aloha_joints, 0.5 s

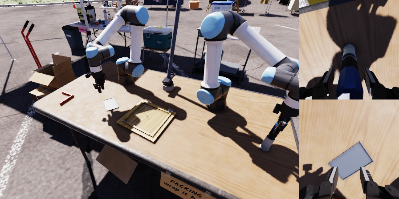R joints -11 -12 131 118 91 63, 433 -359 151, 0 0 -100, -96 -28 0, 41. L joints -67 -7 124 117 90 -169, 341 732 168, 0 0 -100, 98 -21 0, 55. Camera 1122 430 773, -70 -39 -60, -47 88 -3
[-1.164, -0.121, 2.158, 2.034, 1.568, -2.950, 0.64, -0.192, -0.213, 2.280, 2.060, 1.581, 1.094, 0.47]

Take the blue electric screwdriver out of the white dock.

[-1.164, -0.116, 2.171, 2.055, 1.567, -2.951, 0.64, -0.192, -0.213, 2.280, 2.060, 1.581, 1.094, 0.47]
